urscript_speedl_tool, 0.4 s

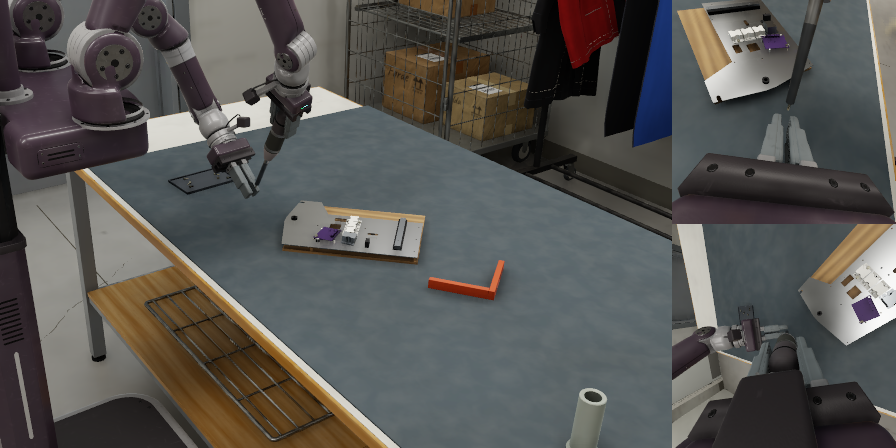R -97 591 1631, -14 84 52, 66 47 -59, 36. L -179 781 1708, 51 67 -55, -73 -1 -69, 10. Base. Camera 845, 1 45 89, 100 -2 0

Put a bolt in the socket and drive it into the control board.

speedl(in_tool([0.012, 0.081, -0.104, -0.46, -0.01, 0.20]), a=5) # right
rq_move(182) # right
speedl(in_tool([0.001, -0.010, -0.056, -0.02, -0.19, 0.27]), a=5) # left
rq_move(180) # left
set_base([0.000, 0.000, 0.000])
